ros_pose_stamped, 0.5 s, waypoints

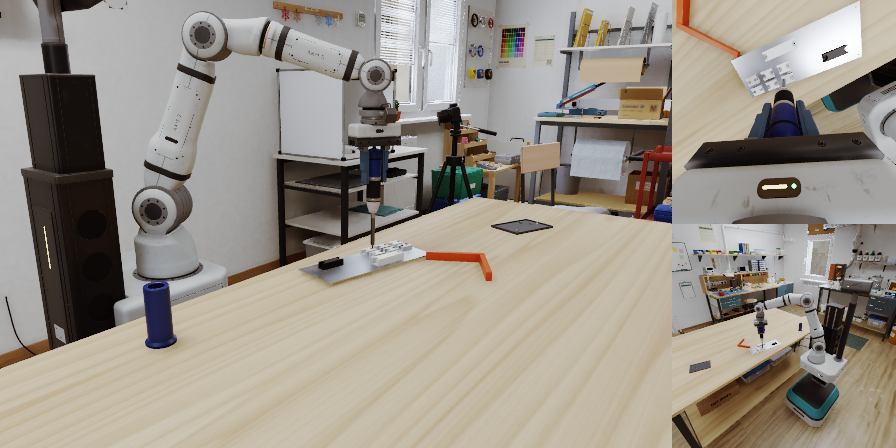R 351 -406 949, 0 0 -100, -88 47 0, 33. Base. Camera -614 -1079 1147, 75 61 -25, 63 -78 0
pose: {position: {x: 0.3506, y: -0.4055, z: 0.9495}, orientation: {x: 0.514, y: -0.858, z: 0.001, w: 0.000}}
gripper: {position: 0.0330}
base: {forward: 0.0000, left: 0.0000, turn_left: 0.000}

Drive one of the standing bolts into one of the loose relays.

pose: {position: {x: 0.3521, y: -0.4043, z: 0.9435}, orientation: {x: 0.514, y: -0.858, z: 0.001, w: 0.000}}
gripper: {position: 0.0003}
base: {forward: -0.0003, left: 0.0000, turn_left: 0.000}
